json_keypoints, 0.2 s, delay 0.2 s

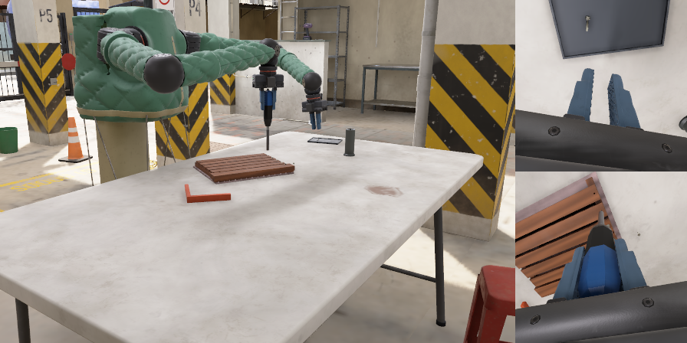R 645 -62 223, 0 -1 -100, 76 65 0, 31. L 696 376 79, 13 0 -99, 96 -27 12, 18. Base. Camera 1387 -1719 470, -41 87 -27, 90 43 0
{"right": {"points": [644.6, -60.9, 343.5, 625.5, -78.3, 223.6, 664.4, -45.3, 223.4]}, "left": {"points": [680.4, 375.3, 197.6, 714.1, 370.8, 80.9, 677.9, 380.8, 76.3]}, "base": [0.0, 0.0, 0.000]}

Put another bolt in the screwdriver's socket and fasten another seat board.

{"right": {"points": [644.3, -60.5, 344.4, 637.0, -67.9, 224.5, 652.3, -55.0, 224.4]}, "left": {"points": [691.0, 417.1, 161.1, 710.6, 414.7, 41.3, 673.2, 420.3, 41.0]}}
